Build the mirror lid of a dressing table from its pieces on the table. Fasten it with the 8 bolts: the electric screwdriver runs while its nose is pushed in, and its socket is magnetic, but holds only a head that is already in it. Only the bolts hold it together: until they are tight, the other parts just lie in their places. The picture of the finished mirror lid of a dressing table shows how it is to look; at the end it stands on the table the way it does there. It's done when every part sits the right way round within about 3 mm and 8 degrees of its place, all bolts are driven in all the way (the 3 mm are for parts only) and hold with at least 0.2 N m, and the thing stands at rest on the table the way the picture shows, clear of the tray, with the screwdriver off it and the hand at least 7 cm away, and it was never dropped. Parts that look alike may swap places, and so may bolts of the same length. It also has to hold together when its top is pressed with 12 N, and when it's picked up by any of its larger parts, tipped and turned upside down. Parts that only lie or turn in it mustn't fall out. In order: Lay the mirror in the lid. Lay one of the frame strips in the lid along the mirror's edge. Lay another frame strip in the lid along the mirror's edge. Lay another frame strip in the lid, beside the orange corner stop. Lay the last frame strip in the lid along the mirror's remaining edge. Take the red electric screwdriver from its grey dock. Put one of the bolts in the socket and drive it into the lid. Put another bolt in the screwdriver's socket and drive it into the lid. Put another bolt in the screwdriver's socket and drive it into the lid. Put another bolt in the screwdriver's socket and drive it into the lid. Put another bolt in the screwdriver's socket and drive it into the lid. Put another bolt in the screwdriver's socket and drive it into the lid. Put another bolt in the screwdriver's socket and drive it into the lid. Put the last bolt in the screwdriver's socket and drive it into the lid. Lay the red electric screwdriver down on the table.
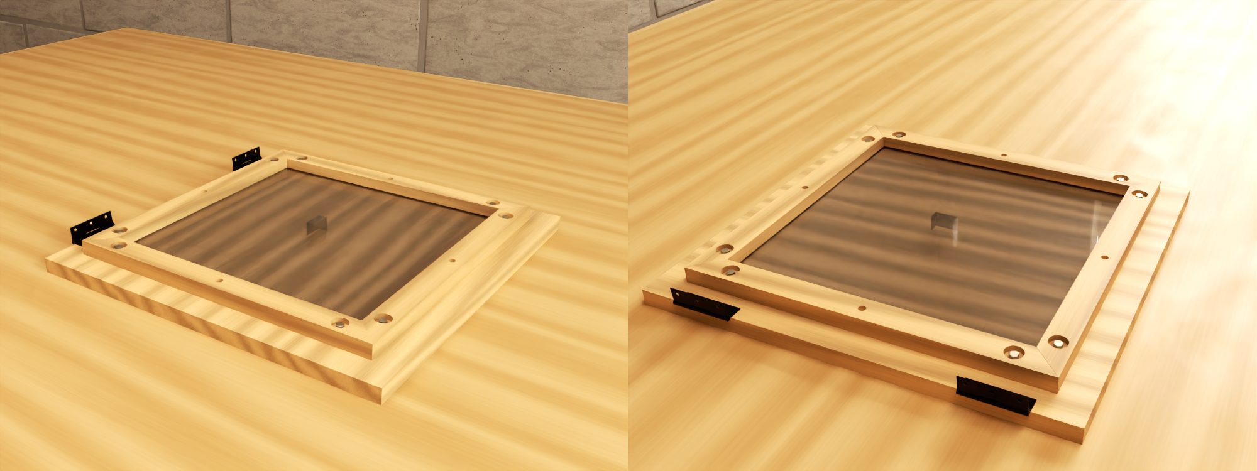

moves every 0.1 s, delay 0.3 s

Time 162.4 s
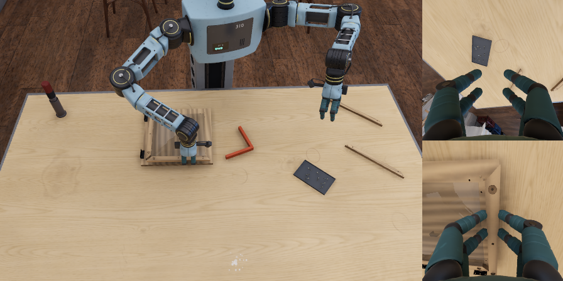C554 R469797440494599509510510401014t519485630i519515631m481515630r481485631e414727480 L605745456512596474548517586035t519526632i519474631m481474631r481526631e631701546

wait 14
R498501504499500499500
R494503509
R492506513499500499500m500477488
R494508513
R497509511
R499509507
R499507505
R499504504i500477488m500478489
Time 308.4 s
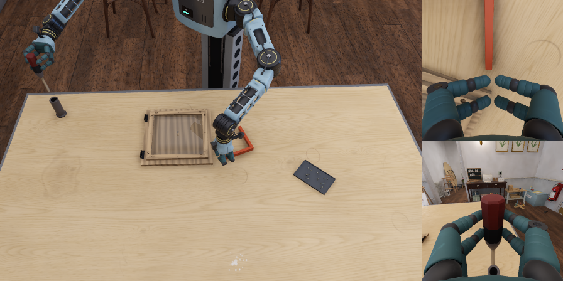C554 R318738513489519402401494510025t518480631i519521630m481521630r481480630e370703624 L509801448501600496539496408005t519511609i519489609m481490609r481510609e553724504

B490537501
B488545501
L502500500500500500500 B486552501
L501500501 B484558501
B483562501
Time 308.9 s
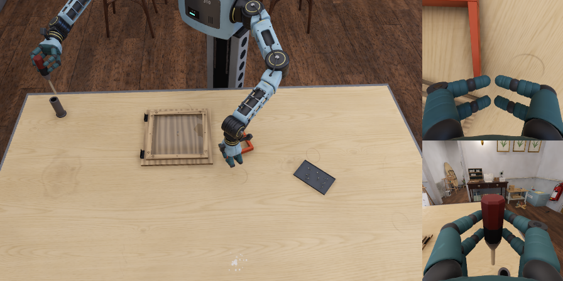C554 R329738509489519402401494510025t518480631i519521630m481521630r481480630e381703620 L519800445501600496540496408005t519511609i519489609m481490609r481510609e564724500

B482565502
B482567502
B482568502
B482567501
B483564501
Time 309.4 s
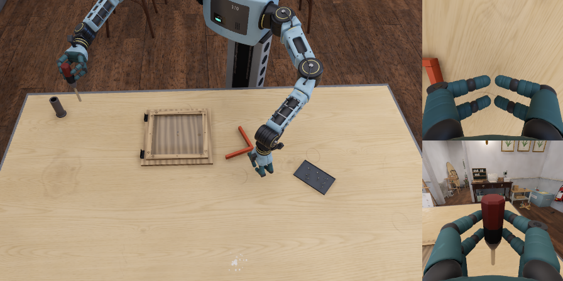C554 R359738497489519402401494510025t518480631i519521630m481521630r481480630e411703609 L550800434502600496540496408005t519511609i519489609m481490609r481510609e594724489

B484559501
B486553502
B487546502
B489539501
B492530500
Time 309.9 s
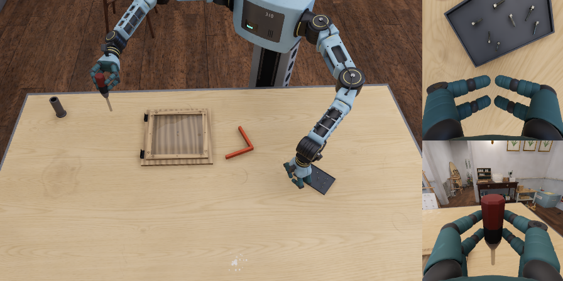C554 R394737484490519402401493509025t518480631i519521630m481521630r481480630e444703596 L585801422501600497540496409005t519511609i519489609m481490609r481510609e628724477

B495521500
B497511500
hold
Rt501525489
hold
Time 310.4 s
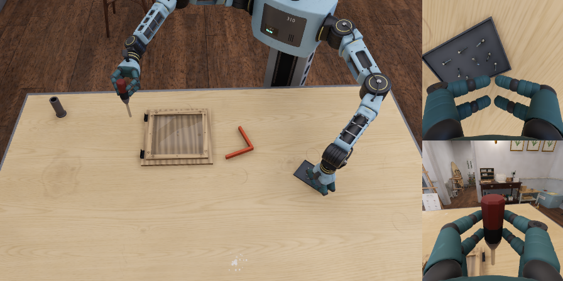C554 R413737477490519402401493509025t518480631i519521630m481521630r481480630e463704589 L604801415501600497541496409005t519511609i519489609m481490609r481510609e647724471

hold
Rt500525489
hold
Rr500538478
hold
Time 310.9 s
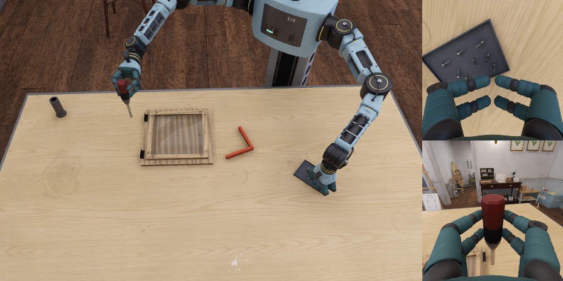C554 R413738477490519402401494509025t519480631i519522630m481521630r481480630e464703589 L604801415502600496541496409005t519511609i519489609m481490609r481510609e648724471

hold
hold
hold
hold
hold
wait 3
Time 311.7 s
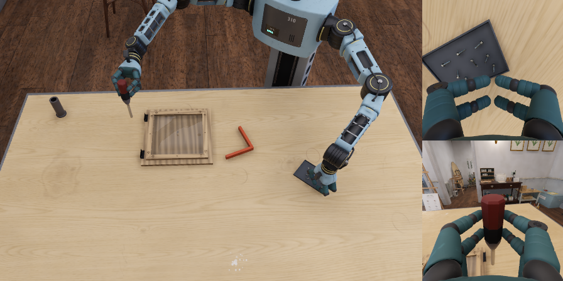C554 R413738477490519402401494509025t519480631i519522630m481521630r481480630e464703589 L604801415502600496541496409005t519511609i519489609m481490609r481510609e648724471

hold
L501500501
L501508501
L501517501
L501522501499499500500
L501520501
L501515501
L502511501
L501509501
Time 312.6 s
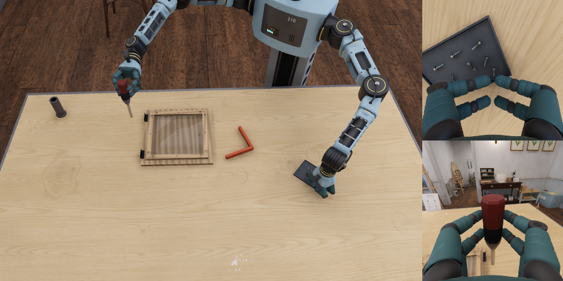C554 R413738477490519402401494509025t519480631i519522630m481521630r481480630e464703589 L604806415502600496541496409005t519511609i519489609m481490609r481510609e646726471

L501508500
L501506501
hold
Li500500501
hold
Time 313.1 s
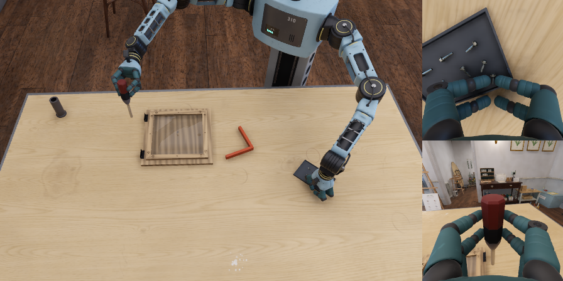C554 R413738477490519402401494509025t519480631i519522630m481521630r481480630e464703589 L605811415502600496542495409004t519510608i519489608m481490609r481510609e644728471

Li500500502
Lt500501502
hold
Li500499502
hold
Lt500501502
Li500498502
Lt500498502i500502502m500504500r500497500
Lt500496501i500504501m500505500r500495500
Lt500495501m500505500
Lt500499500i500501500m500501499r500499500
Lt500499499i500503498m500504497r500497497
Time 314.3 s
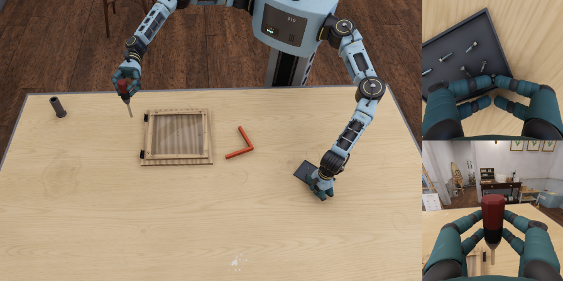C554 R413738477490519402401494509025t519480631i519522630m481521630r481480630e464703589 L605811415502600496541495409001t519509609i519491609m481491609r481509609e644728471

hold
Lt500499500i500503499r500496498
L501501501
L501499501m500504498
L501498501
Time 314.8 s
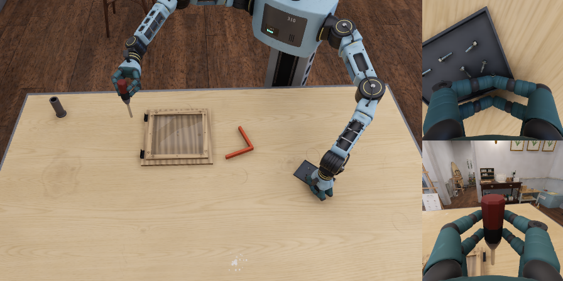C554 R413738477490519402401494509025t519480631i519522630m481521630r481480630e464703589 L604812415502600496541495409000t519506607i519494607m481494609r481507608e644729471

L501497501
L501495501t500498499
L501494501i500502499m500504497r500496497
L501491501t500498499i500503499m500505497r500495497
L501490501i500504498m500506496r500495496
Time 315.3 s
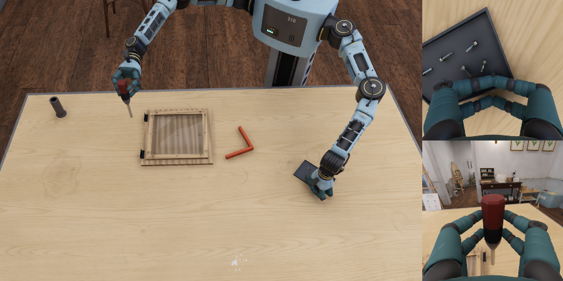C554 R413738477490519402401494509025t519480631i519522630m481521630r481480630e464703589 L604811415502600496542495409000t519506608i519495608m481494609r481506609e644728471

L500489501t500497498i500504497r500494496
L500490501t500496497i500505496m500507495r500493495
hold
L501496501i500506495m500508494r500492494
Lt500495497i500507495
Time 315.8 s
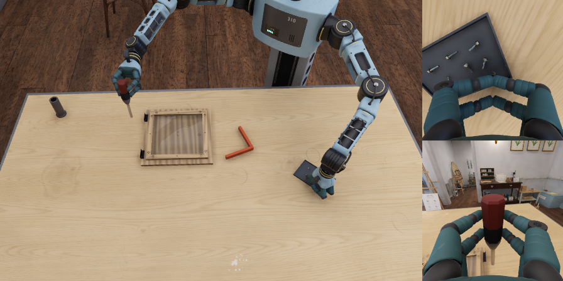C554 R413738477490519402401494509025t519480631i519522630m481521630r481480630e464703589 L604807415502600496541495409000t519505608i519495608m481495609r481506609e646727471

hold
Lt500495496r500492494
hold
hold
hold
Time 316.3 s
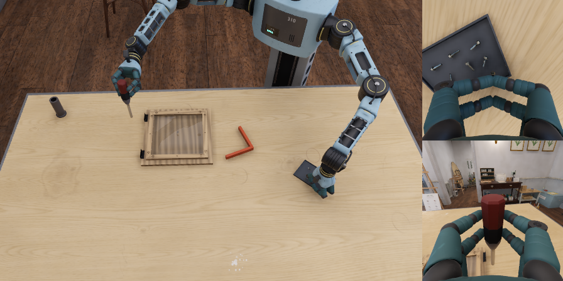C554 R413738477490519402401494509025t519480631i519522630m481521630r481480630e464703589 L604806415502600496542495409000t519505609i519495608m481495609r481506609e646726471

hold
hold
hold
hold
hold
hold
hold
hold
hold
hold
Rr500538477
hold
hold
hold
hold
hold
Ri500462478
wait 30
L501498501
R503500502500500499500 L500495501500499500500
R505501503499501497500 L499491502500498500500
R509504505498502495500 L496487505500496500500
R512507507497503493500 L492484508500494500500
R517511510497504490500 L487482512500490500500
R521514511496505487500 L482482515500487500500
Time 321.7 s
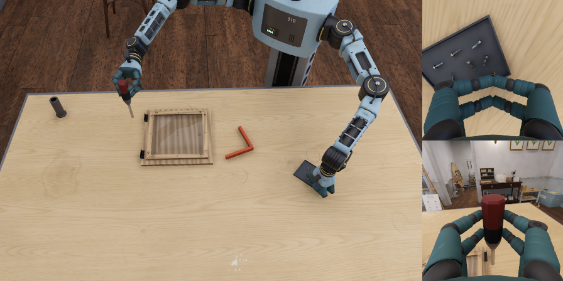C554 R414738477490519402401496510025t519480631i519522630m481521630r481480630e463703589 L604804415502600496543495410000t519505608i519495608m481495609r481506609e647726471

R524517513495506484500 L477485520500483500500
R526518515495506483500 L472489523501480500500e494494497
R528518516495507482500 L470492524501478501500
R529518516495507482500e503533526 L469494524501477501500
R529518516494506482500 L469494524500476500500e488500497
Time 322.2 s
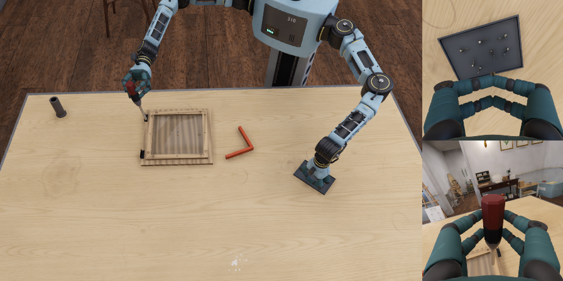C554 R423745481485515402403515517025t519480631i519522630m481521630r481480630e462709599 L596798421503600496559495419000t519505608i519495608m481495609r481506609e648723471

R529517515494506483500 L468495525500476500500
R529520514494507483500 L468496525500476500500
R528520514495508482500 L469494524500476501500
R528521514495507482500 L469495525500476501500
R527520514495507482500 L470495526501477501500
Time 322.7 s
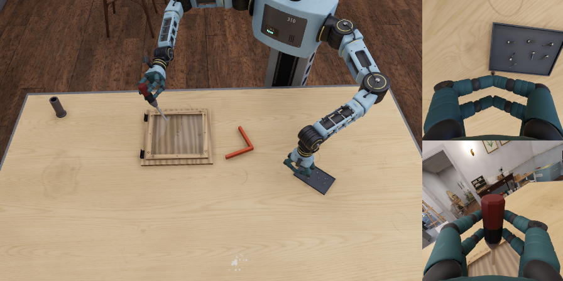C554 R436754487479513403413542524025t519480631i519522630m481521630r481480630e463722611 L580795430504600497584495445000t519505608i519495608m481495609r481506609e645722469

R527519513495507482500 L470495526501477500500
R528519513495507481500t500525490 L469495526500477500500
R528519513494507481500 L469495525500476500500
R528520514494507482500 L469494526500476501500e477499498
R527520514495507482500 L469494525500476501500
